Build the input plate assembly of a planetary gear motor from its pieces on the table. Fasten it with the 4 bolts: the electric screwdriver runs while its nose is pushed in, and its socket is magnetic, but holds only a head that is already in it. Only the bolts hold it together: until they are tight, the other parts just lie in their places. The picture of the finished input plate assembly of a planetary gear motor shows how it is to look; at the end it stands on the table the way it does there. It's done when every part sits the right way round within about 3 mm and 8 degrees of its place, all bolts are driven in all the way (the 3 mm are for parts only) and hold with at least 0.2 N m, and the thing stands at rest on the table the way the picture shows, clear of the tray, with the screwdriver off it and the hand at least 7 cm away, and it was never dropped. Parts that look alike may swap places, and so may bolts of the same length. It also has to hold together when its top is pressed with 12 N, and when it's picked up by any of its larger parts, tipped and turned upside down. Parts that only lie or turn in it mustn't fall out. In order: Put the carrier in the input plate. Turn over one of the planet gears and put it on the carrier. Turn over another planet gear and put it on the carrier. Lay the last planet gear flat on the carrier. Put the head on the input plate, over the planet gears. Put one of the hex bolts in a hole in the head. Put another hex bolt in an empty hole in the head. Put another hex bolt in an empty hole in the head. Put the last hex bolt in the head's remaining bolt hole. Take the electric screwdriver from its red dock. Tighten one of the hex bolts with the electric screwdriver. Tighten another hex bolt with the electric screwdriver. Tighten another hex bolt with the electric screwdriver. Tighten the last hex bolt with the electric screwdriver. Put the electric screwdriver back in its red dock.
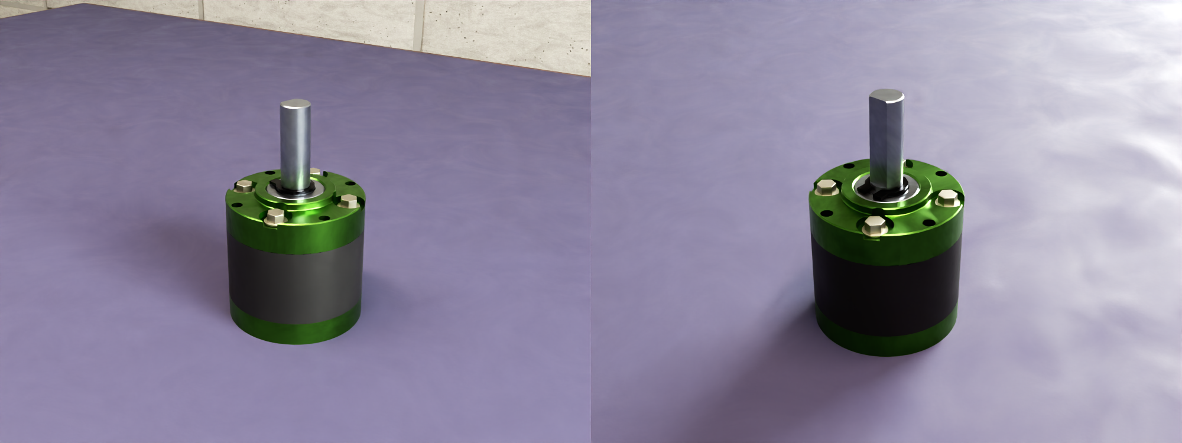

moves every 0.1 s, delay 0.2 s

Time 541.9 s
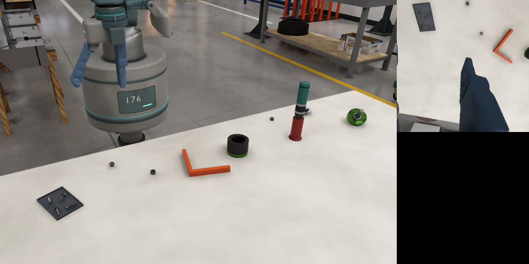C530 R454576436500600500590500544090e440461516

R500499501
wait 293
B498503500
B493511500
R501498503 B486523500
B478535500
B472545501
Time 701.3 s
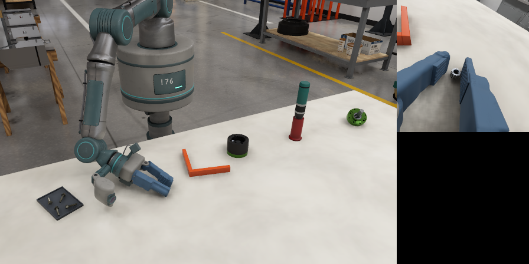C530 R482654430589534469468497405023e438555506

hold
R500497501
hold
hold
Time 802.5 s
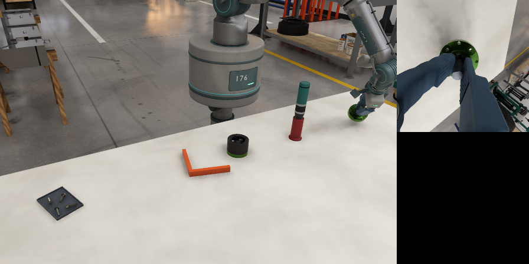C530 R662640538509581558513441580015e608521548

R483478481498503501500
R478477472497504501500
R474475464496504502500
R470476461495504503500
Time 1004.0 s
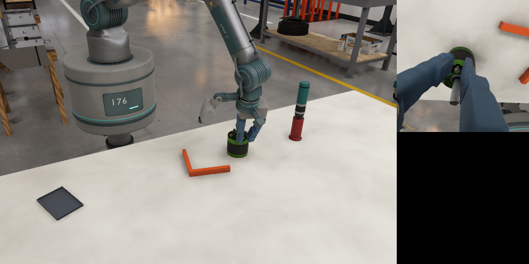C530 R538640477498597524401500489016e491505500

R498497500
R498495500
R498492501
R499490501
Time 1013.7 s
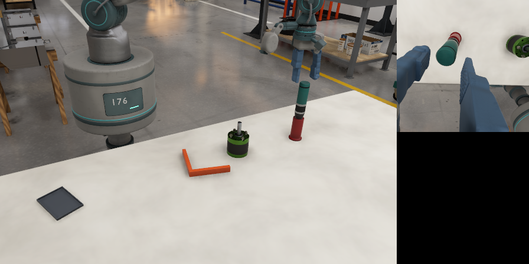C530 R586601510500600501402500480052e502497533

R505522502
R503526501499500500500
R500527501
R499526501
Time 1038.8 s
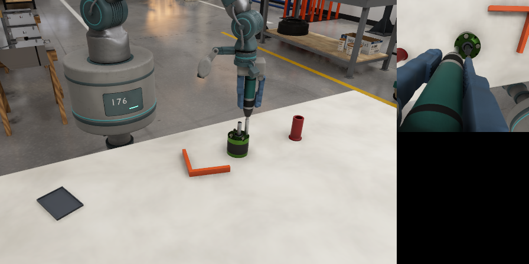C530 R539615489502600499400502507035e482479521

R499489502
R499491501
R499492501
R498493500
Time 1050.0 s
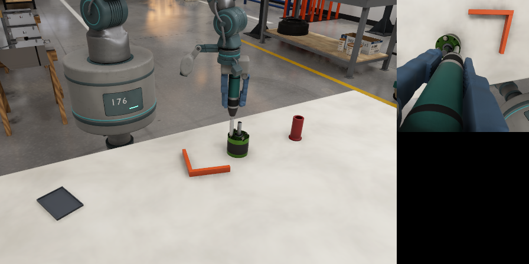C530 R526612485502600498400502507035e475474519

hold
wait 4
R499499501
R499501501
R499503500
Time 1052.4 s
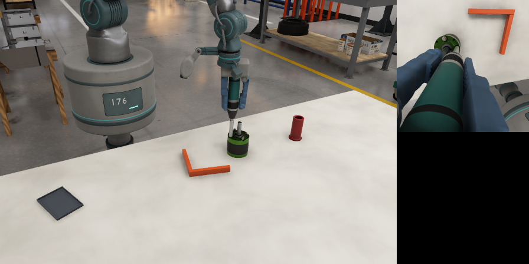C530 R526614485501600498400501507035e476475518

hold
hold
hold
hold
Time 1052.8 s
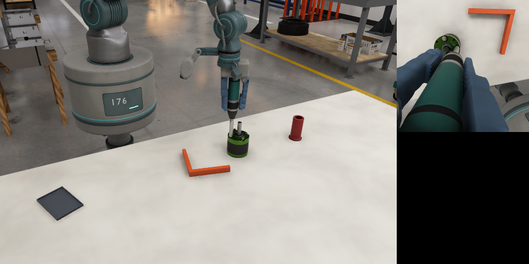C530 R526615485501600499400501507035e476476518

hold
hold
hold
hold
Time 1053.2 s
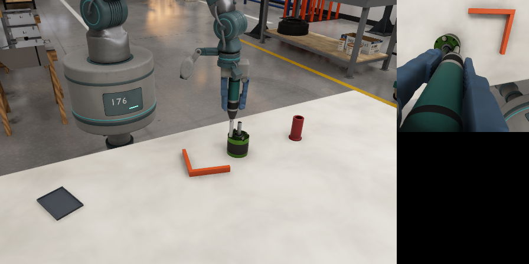C530 R526615485501600499400501507035e476476518

hold
R499502501
R499503502
R499503503
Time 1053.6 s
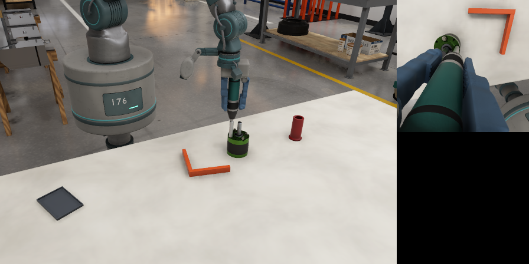C530 R526615485501600499400501507035e476476518

R499503503
R499503503
hold
R499503502
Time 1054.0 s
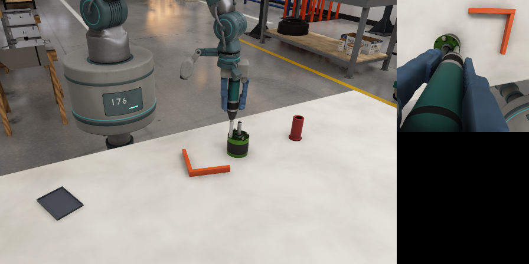C530 R526616485501600498400501507035e476476518

hold
R499504501
hold
hold
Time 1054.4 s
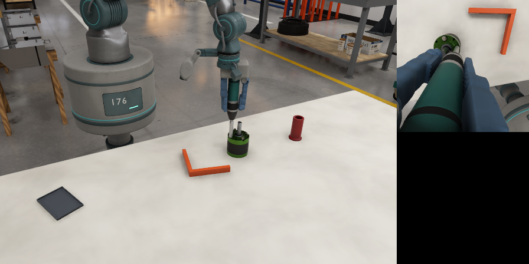C530 R526616485502600498400502507035e477476518

hold
R499504502
hold
R499504502
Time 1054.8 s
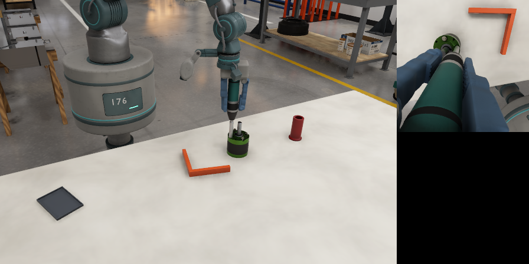C530 R526616485502600498400502507035e477476518

hold
R499504502
hold
hold
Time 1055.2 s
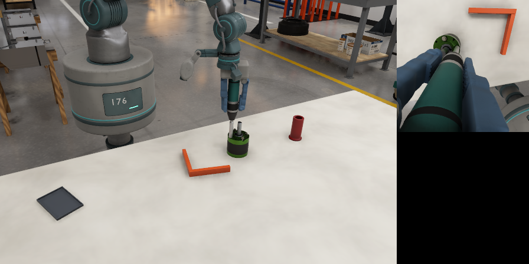C530 R526616485501600498400501506035e477476518

hold
hold
R499505502
hold
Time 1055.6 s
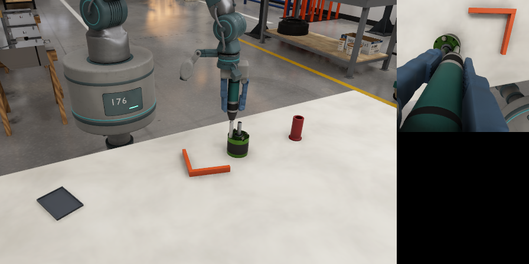C530 R526616485502600498400502507035e477476518

hold
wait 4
R500503501
R500502501
R500500500
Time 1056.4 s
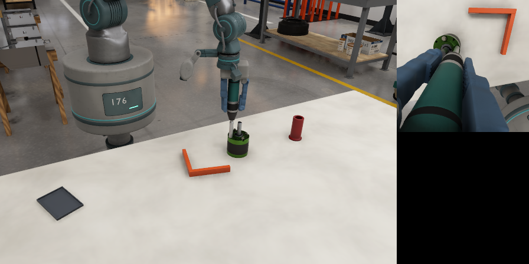C530 R526616485502600498400502507035e477476518

R500497499
R499495499
R499494499500500499500
R499493500
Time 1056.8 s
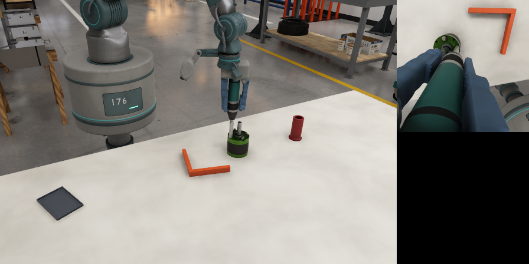C530 R526616485501600499400501507035e477476518

R499490500
R499488500
R498490500
R498491501
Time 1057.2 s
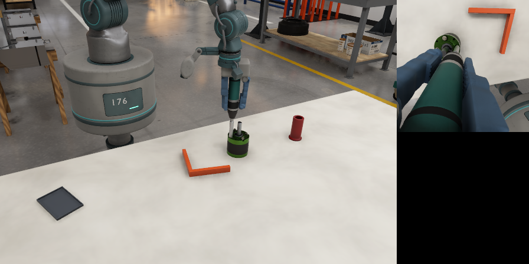C530 R526614485501600499400501507035e476475519

R499492501
R500493501
hold
hold
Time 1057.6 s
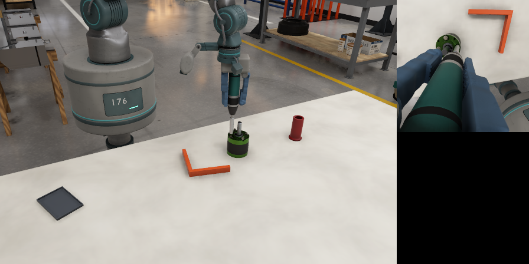C530 R526611485502600499400502507035e474473520

hold
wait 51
R498495501
R498488501
R499479503
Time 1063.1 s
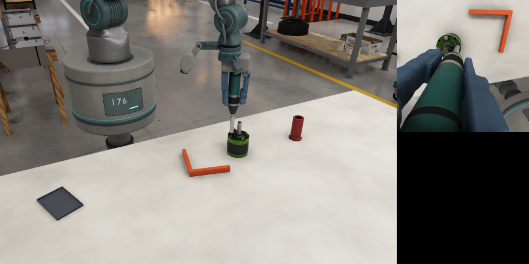C530 R526610485502600499400502507035e474473520

R500469506
R502467510
R506477518
R508493523
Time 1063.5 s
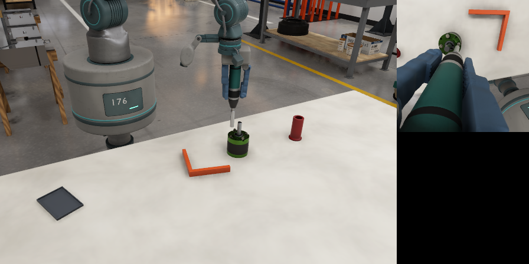C530 R527604486502600499400502507035e470470523

R507509520
R503518512
R501518505
R500512502
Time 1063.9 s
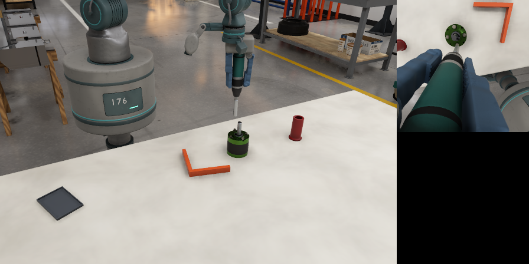C530 R530600493501600498400501507035e470468527

R499504501
hold
hold
hold
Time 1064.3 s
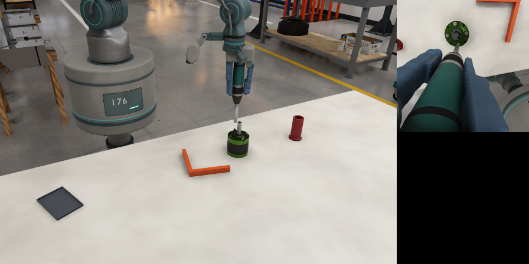C530 R530606495501600499400501507035e474471526

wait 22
R499498500
R499501499
R499503498501500500500
R499504498
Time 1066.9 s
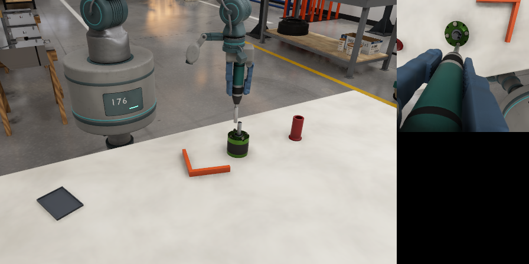C530 R530606494502600499400502507035e474471526

R499503499
R498503500
R497504501
R498504500
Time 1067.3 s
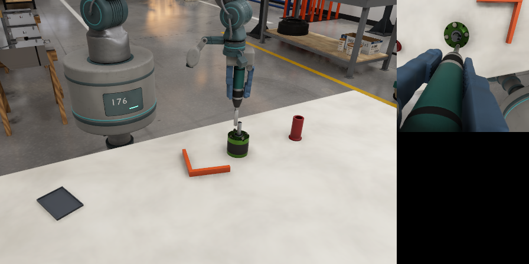C530 R531609494501600500400501507035e475472524

R499503500
R499502501501500499500
R499501501
hold
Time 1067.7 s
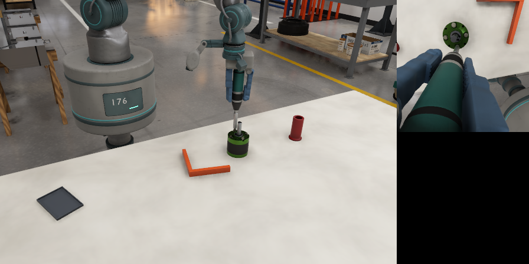C530 R530611494501600500400501507035e476473524

R499499500
R498499501
R498499501
R499499501
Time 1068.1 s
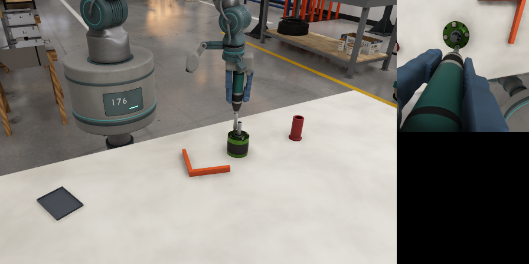C530 R530613494502600501400502507035e477474523

hold
R499498500
hold
hold
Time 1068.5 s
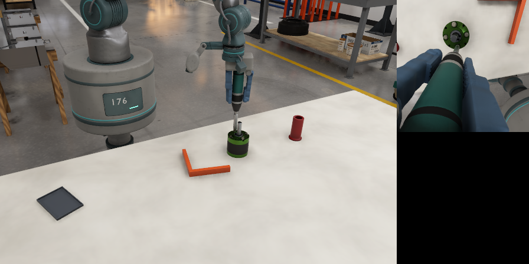C530 R530613494502600501400502507035e477474523

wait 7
R499500501
R499501501
hold
R499501500
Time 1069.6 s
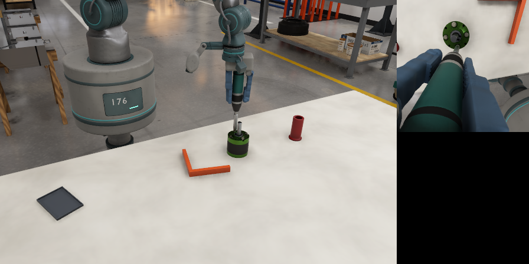C530 R530613494502600501400502507035e477474523

R499501500
R499502501
hold
hold
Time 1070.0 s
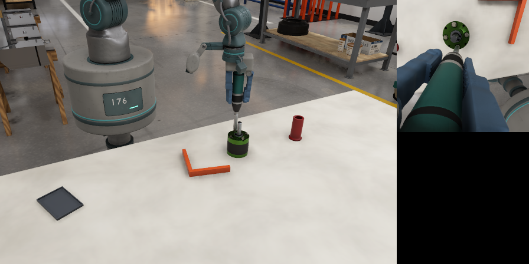C530 R530613494502600501400502507035e477474523

hold
R498502501
hold
hold
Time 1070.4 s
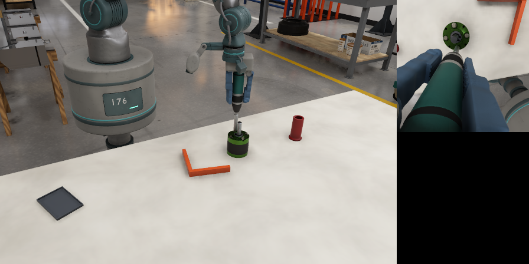C530 R530613494502600500400502507035e477474523

hold
R499500501
R499501501
hold
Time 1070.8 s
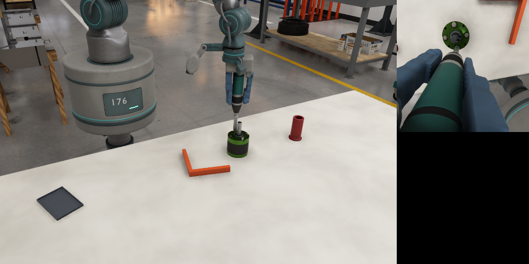C530 R530614494502600500400502507035e478475523

R499501501
hold
R499502501
hold
hold
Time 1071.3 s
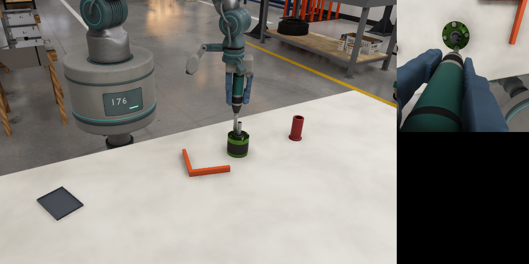C530 R530614494502600500400502507035e478475523

hold
hold
hold
hold
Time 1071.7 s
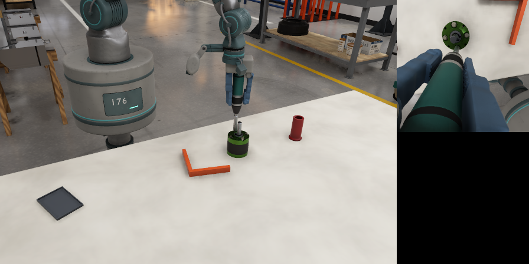C530 R530614494501600500400501507035e478475523

hold
hold
R498501500
R498502500
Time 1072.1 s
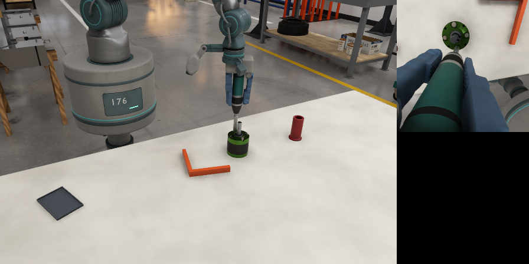C530 R530615494502600500400502507035e478475523

R497503499
R497503498
R497503498
R497503499499500501500
